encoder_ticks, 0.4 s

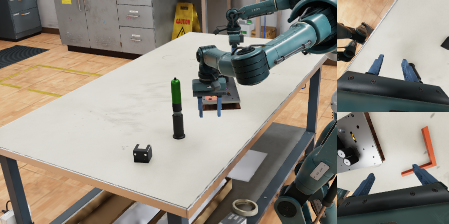R joints 77 39 -91 54 -84 79 -13, 567 -320 104, -8 13 -99, 45 -88 -15, 105. L joints 63 74 -78 118 -104 81 -16, 368 328 132, 0 0 -100, 87 49 0, 50. Torso joints 423. Base. Camera -264 1531 776, 50 -75 -42, -85 -53 -7
2923,2489,1010,2665,1087,2947,1902,105,2759,2890,1159,3392,870,2967,1865,50,423,0,0,2048

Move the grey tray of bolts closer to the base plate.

2903,2533,989,2677,1015,2880,1571,110,2759,2890,1159,3391,870,2967,1865,50,423,0,0,2048
